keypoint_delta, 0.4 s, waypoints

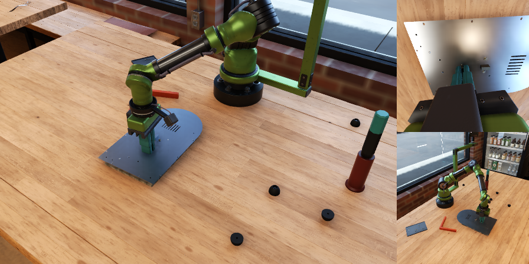R -140 682 768, 0 100 0, 39 0 92, 6. Camera 720, 0 63 77, 100 0 0

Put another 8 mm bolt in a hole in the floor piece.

R493482500513499502509499491
